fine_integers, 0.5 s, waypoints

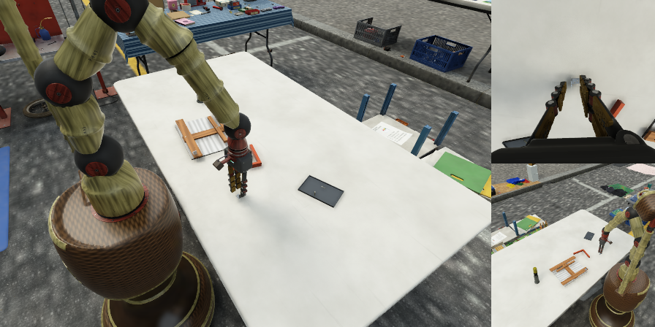R 415 -122 50, 0 0 -100, -18 98 0, 30. Base. Camera 79 -734 814, 38 63 -68, 86 -52 -1
41510,-12233,5005,-2765,31291,18,2978,0,0,0

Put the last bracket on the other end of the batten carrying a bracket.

41758,-12649,1729,-2758,31288,10,1177,-2,2,2
